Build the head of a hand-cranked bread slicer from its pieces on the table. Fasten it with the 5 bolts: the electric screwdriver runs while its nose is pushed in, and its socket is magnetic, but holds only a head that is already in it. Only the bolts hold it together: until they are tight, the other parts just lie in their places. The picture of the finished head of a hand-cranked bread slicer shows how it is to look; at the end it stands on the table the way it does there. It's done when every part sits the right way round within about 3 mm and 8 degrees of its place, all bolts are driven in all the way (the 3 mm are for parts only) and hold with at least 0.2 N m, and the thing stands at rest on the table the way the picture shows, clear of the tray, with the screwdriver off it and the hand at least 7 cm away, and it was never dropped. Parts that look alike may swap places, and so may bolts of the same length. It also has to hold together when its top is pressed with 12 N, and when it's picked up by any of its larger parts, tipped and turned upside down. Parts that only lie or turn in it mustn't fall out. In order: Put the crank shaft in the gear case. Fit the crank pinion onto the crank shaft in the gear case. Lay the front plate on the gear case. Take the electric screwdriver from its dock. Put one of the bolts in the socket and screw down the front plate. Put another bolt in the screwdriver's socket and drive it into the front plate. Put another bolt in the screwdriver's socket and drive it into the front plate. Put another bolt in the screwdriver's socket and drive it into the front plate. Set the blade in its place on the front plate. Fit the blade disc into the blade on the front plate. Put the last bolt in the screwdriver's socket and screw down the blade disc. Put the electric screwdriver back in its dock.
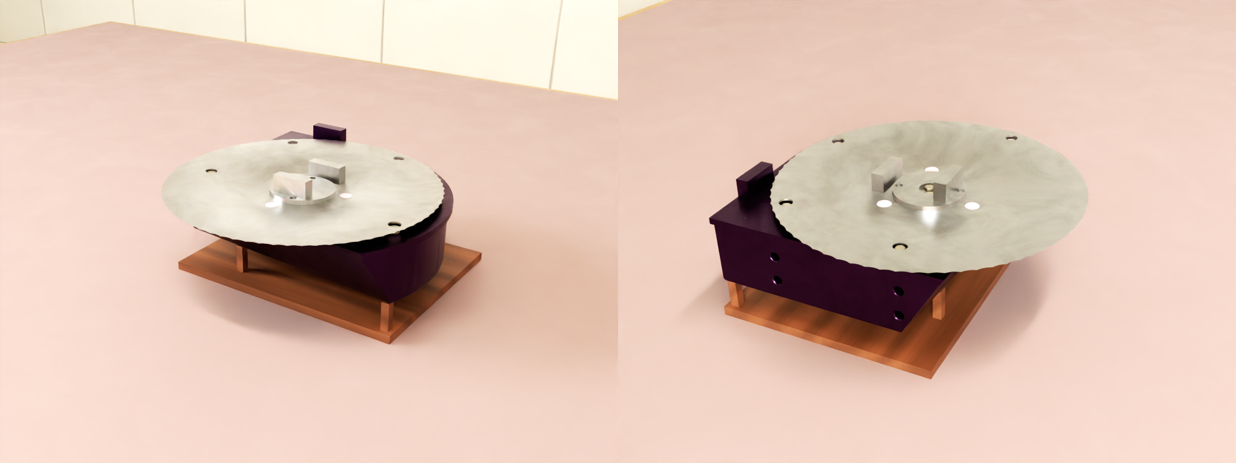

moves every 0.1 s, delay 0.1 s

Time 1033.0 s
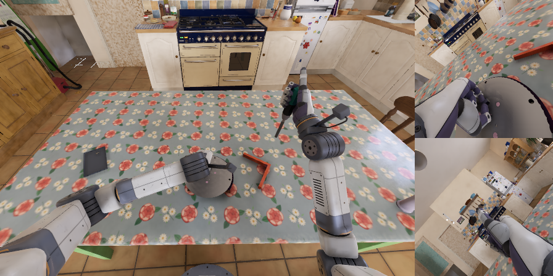C547 R556566368425487565566483573000t568594579i522540570m505535566r489533564l473536566e585631257 L500642339505600504491505401000t519462606i519443607m507455563r490457556l478458551e416613290

L501501499501503501500
L502501499
L502500499500502500500
L502500499
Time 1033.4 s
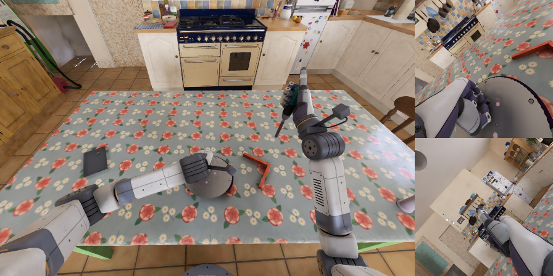C547 R556566368425487565566483573000t568594579i522540570m505535566r489533564l473536566e585631257 L500642339504600505487506401000t519462606i519443607m507455563r490457556l478458551e416612290

Rm500502495 L501501499501499500500
Rt493504500i501500494r500501494 L500501499501497500500t501481489i505519485e501500501
Rt493504500m500502495r500501496 L499501499500496500500t502480486i504518488
Rt493504499m500501496r500500497
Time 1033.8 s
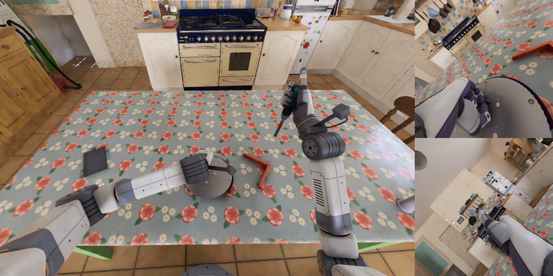C547 R556566368425487565566483573000t566595579i522540568m505536562r489534561l473536567e585631257 L500642339504600506488507401000t519461605i519444606m507455563r490457556l478458551e416612290

Rt493503499i500500496r500501496 L500502498500501500500
Ri500500496m500501496r500501497 L501502498500503500500
Rt495502500 L502503499499503500500t502481487i504519487
Rt496501500r499507492 Ll501500500
